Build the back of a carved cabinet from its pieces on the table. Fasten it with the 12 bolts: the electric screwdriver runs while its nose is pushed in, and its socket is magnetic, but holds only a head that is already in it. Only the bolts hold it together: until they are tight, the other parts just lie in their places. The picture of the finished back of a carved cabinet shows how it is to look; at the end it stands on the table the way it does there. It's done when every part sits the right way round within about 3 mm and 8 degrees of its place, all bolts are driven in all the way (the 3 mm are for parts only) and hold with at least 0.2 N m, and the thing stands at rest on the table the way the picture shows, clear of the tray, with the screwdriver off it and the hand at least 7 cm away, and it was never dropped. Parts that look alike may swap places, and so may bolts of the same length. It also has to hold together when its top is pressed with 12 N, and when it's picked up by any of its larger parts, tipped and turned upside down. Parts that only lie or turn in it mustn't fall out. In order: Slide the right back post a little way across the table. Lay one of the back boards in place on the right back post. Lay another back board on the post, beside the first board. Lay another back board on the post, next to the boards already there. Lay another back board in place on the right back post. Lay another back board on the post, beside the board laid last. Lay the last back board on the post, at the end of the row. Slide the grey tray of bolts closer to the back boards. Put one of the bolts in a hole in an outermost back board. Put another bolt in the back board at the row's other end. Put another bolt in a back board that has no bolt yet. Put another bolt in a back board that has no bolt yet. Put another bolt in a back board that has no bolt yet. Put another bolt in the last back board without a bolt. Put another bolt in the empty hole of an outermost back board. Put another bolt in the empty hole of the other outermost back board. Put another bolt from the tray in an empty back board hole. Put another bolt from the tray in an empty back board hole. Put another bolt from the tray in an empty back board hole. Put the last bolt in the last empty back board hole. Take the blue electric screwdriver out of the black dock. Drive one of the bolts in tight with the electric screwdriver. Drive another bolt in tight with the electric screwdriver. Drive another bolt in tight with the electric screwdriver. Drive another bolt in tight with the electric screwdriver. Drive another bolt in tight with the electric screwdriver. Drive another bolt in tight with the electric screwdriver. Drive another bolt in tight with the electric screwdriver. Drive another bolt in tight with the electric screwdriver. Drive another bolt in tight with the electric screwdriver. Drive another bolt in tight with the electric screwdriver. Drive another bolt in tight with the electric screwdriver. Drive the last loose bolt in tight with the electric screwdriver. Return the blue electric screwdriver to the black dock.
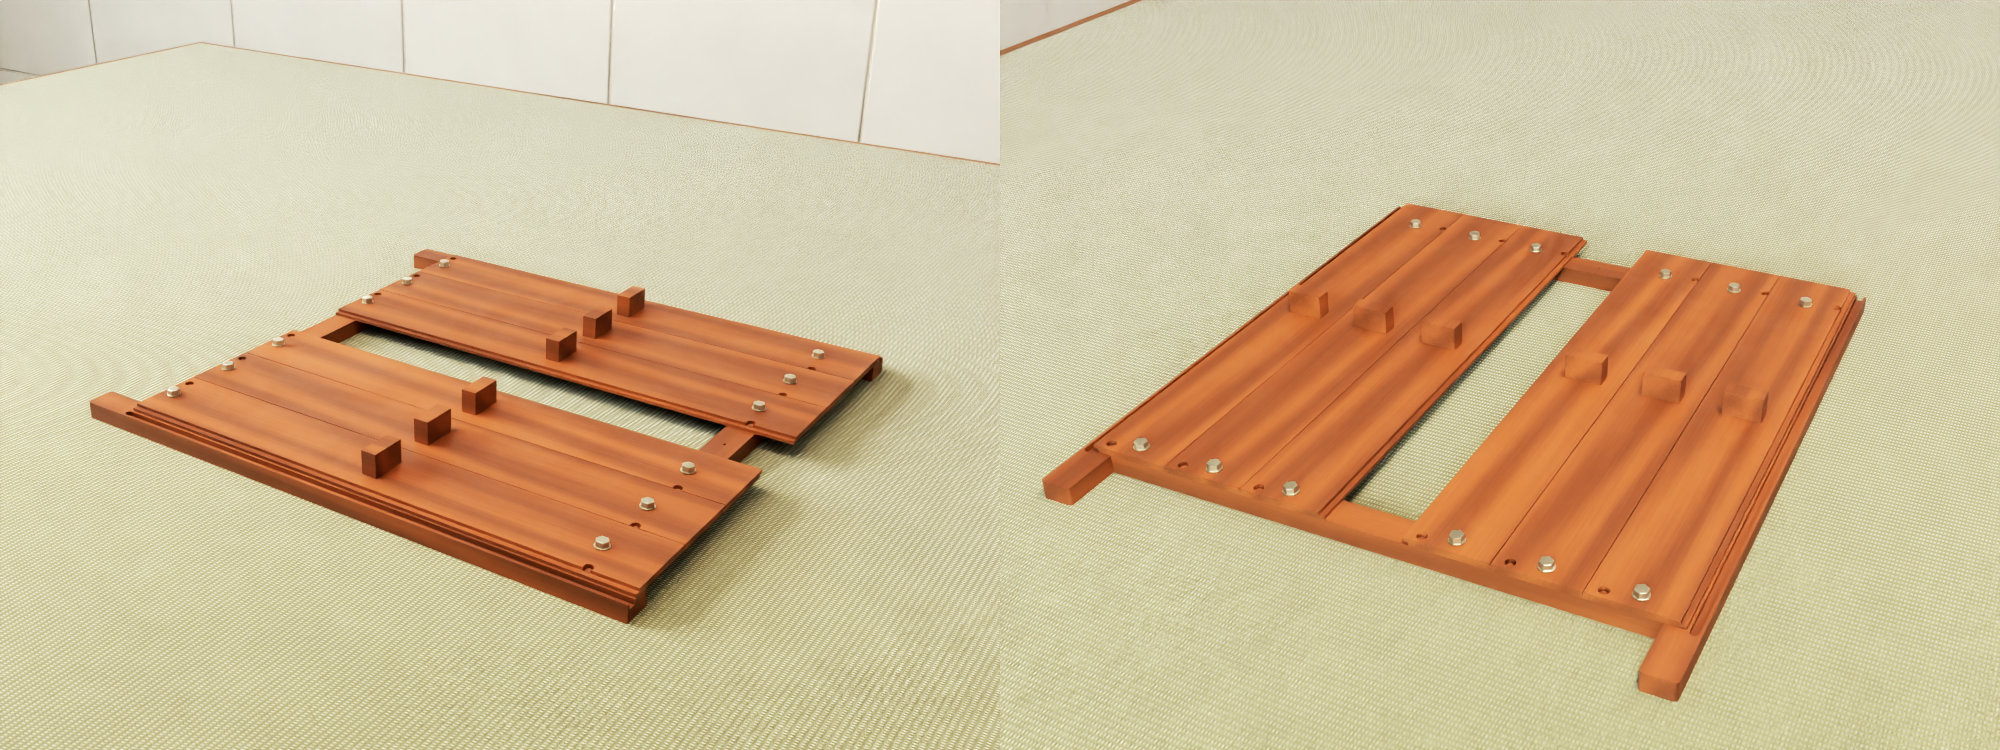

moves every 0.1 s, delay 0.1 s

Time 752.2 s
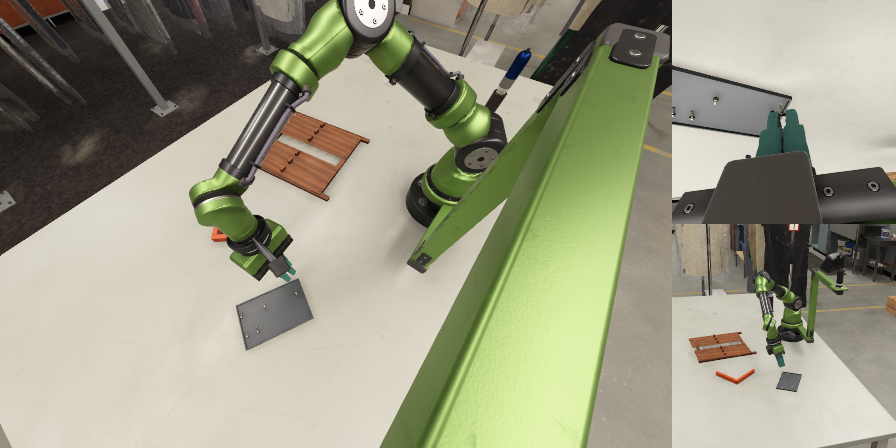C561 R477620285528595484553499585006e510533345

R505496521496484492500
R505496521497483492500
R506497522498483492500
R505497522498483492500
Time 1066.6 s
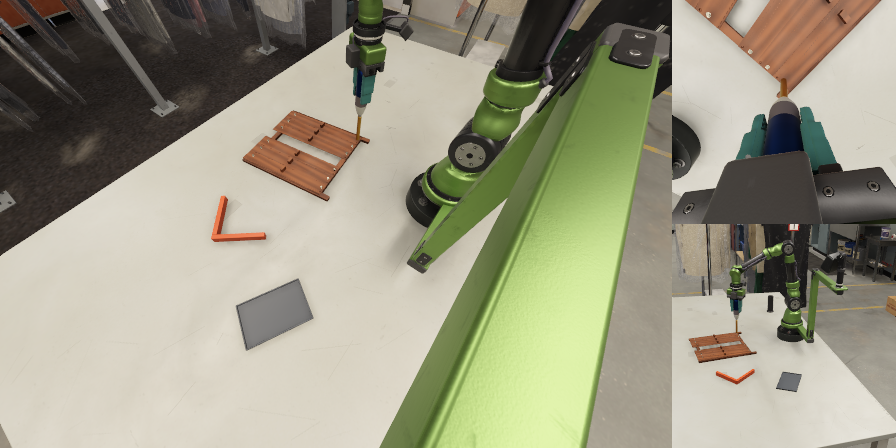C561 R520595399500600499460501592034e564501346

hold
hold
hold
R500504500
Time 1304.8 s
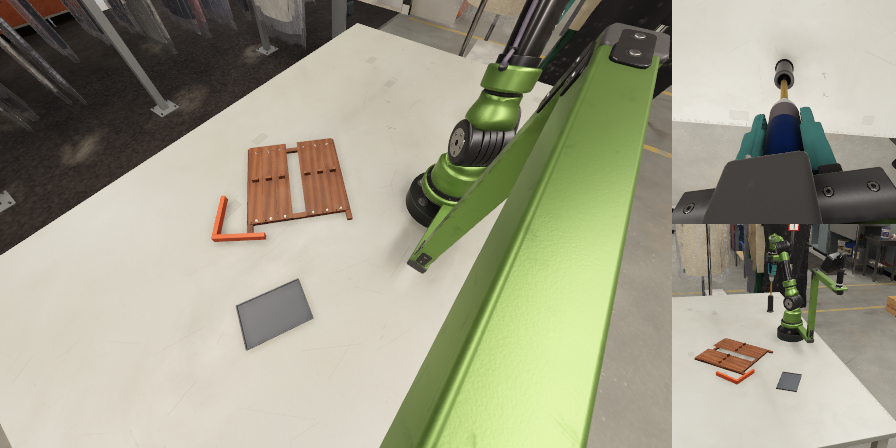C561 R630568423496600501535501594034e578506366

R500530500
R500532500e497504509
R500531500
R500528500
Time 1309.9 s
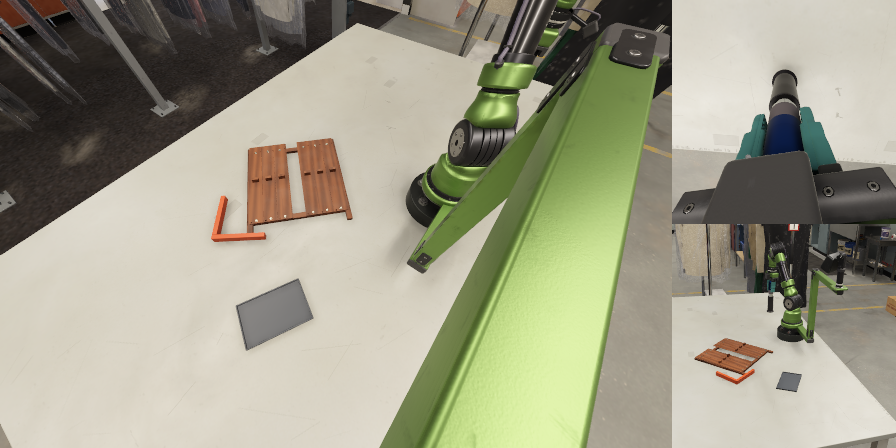C561 R629596423496600501535501594034e578510374

hold
hold
hold
hold
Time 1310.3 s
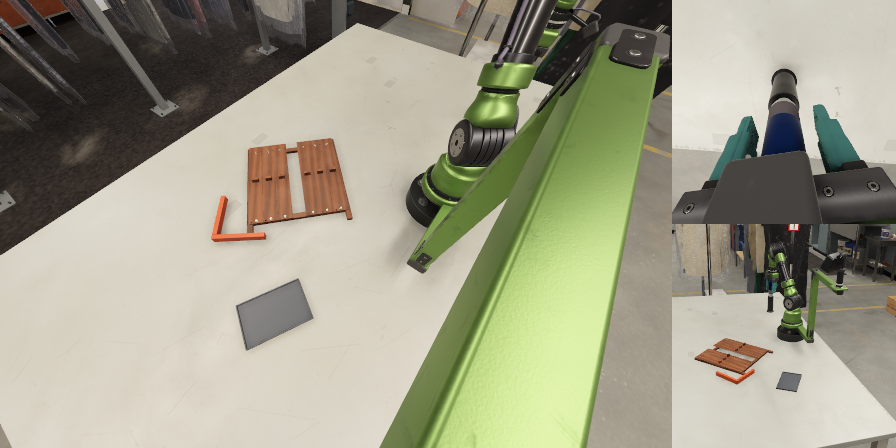C561 R630596423496600501535501594060e578510374

R500498500
R500494500
R500488500
R500479500
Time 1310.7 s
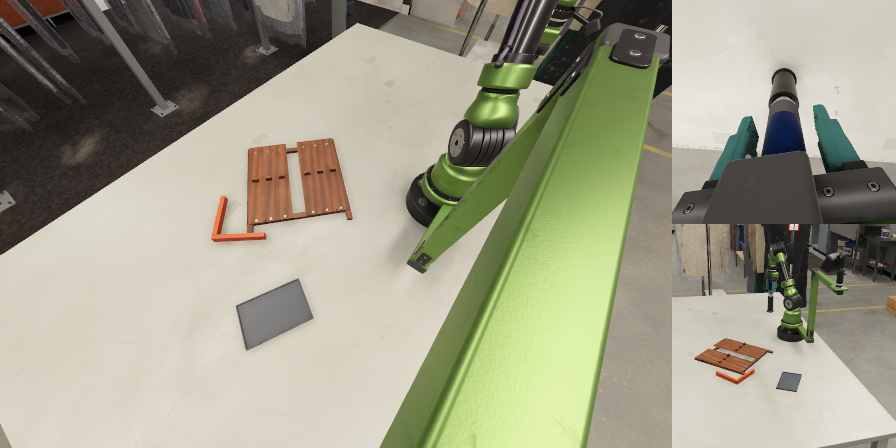C561 R630594423496600501535501594060e578509373

R500470501
R501464500
R501462500
R500465500
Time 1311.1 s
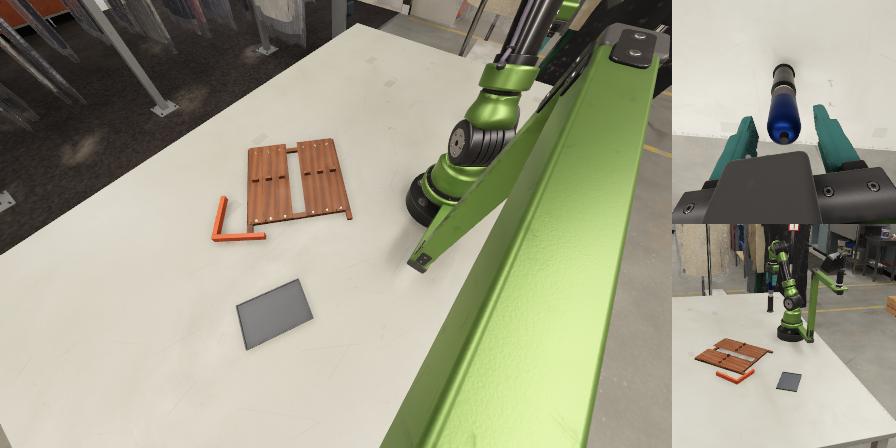C561 R630581423496600501535501594060e577507369

R500471500
R500481500
R499489500
hold
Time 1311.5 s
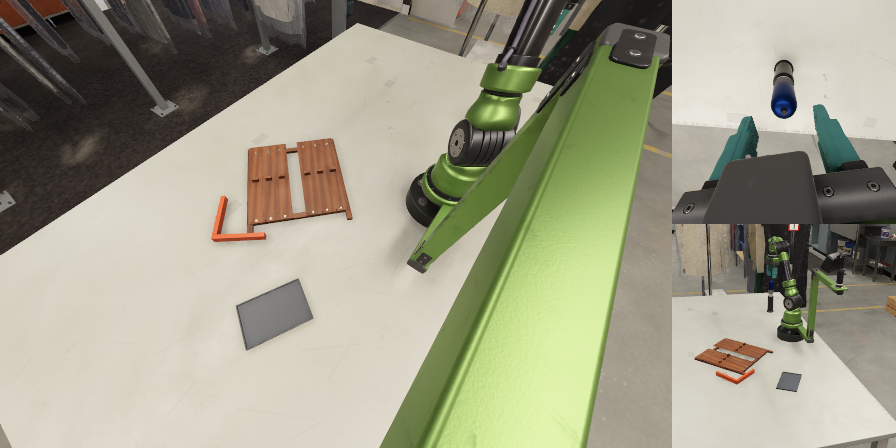C561 R630570423496600501535501594060e578506367

R500499500
hold
hold
hold
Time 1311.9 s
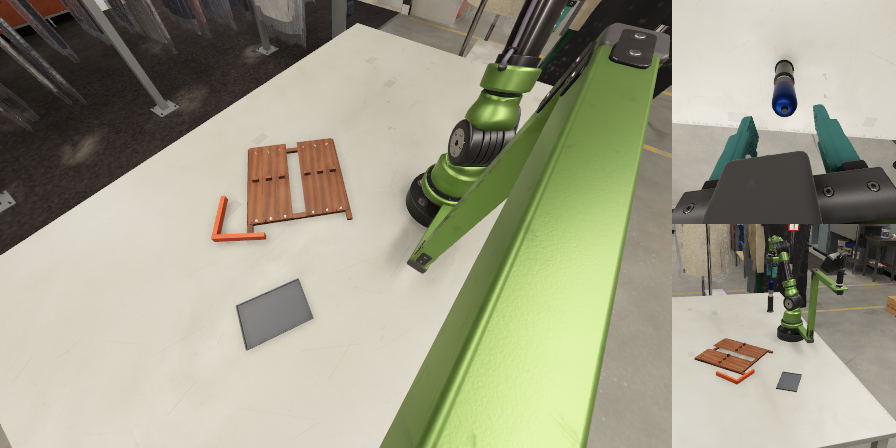C561 R630569423496600501535501594060e578506366

hold
hold
hold
hold
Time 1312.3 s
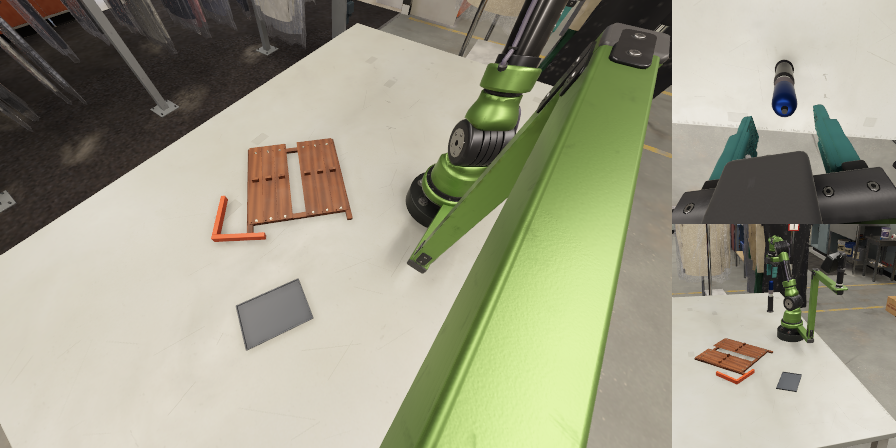C561 R630570423496600501535501594060e578506366

done
